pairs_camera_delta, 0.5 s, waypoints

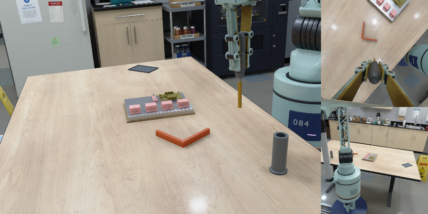R 228 -133 1016, 8 93 35, 73 -29 62, 31. Base. Camera 550, -6 -92 -38

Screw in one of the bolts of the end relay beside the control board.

position x=-81 y=-32 z=+167 rotation rx=+1.2 ry=-0.3 rz=+0.6 grip=-30 | base forward=+0 left=+0 turn_left=+0.0
